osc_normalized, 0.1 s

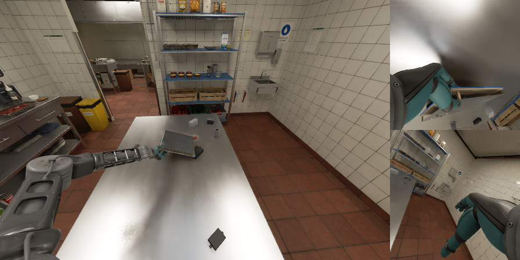R 556 -244 1106, 45 17 -88, 83 30 48, 96, tips 15 -12 123, 21 106 124, 4 106 126, -13 107 122. L 565 700 878, 94 32 -10, 11 -1 99, 14, tips 11 -24 124, 22 -50 126, 3 -55 129, -12 -58 121. Base. Head 43 35. Camera 223 60 1525, 59 56 -58, 69 -73 0

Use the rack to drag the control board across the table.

[0.000, 0.000, 0.000, 0.000, 0.000, 0.000, -1.00, 0.000, 0.000, 0.000, 0.000, 0.000, 0.000, 0.000, 0.000, 0.000, 0.000, 0.000, 0.000, -0.056, -0.010, -0.004, -0.004, 0.008, 0.018, 1.00, 0.000, 0.000, 0.000, 0.000, 0.000, 0.000, 0.000, 0.000, 0.000, 0.000, 0.000, 0.000, 0.000, 0.000, 0.000, 0.000, 0.000]
